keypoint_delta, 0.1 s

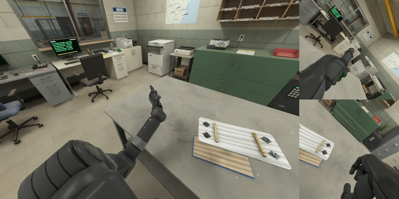R 476 228 -18, 0 100 0, 55 0 83, 13, tips 17 27 107, 17 67 108, 7 44 74, -10 40 66, -21 39 59. L 57 403 624, 55 -1 83, 83 0 -55, 0, tips 65 -95 79, 22 -52 84, 5 -51 85, -12 -51 85, -30 -59 85. Base. Head 42 35. Camera 1381, -2 61 80, 100 4 0

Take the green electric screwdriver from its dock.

R500500500498500496503500503t499500500i500500500m500500500r500500500l500500500 L498484503504503498497503503t499500500i500501497m500501496r500501498l500501499 B500500500
